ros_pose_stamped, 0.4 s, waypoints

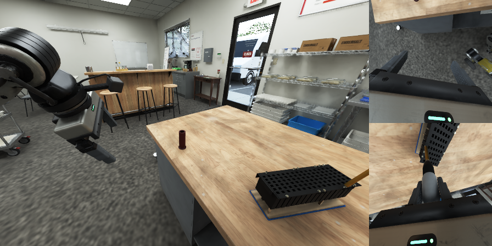R 506 -458 278, 41 -1 -91, 51 84 22, 35. L 347 280 290, 42 0 -91, -78 -51 -36, 108. Base. Camera 129 22 476, 87 22 -45, 24 -97 0
right_pose: {position: {x: 0.5064, y: -0.4582, z: 0.2775}, orientation: {x: 0.282, y: 0.936, z: 0.054, w: 0.204}}
right_gripper: {position: 0.0345}
left_pose: {position: {x: 0.3468, y: 0.2800, z: 0.2895}, orientation: {x: -0.850, y: 0.481, z: -0.188, w: 0.106}}
left_gripper: {position: 0.1080}
base: {forward: 0.0000, left: 0.0000, turn_left: 0.000}

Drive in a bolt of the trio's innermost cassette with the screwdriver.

right_pose: {position: {x: 0.5065, y: -0.4563, z: 0.2735}, orientation: {x: 0.282, y: 0.936, z: 0.054, w: 0.204}}
right_gripper: {position: 0.0245}
left_pose: {position: {x: 0.3466, y: 0.2800, z: 0.2894}, orientation: {x: -0.850, y: 0.481, z: -0.188, w: 0.106}}
base: {forward: 0.0000, left: 0.0001, turn_left: 0.000}
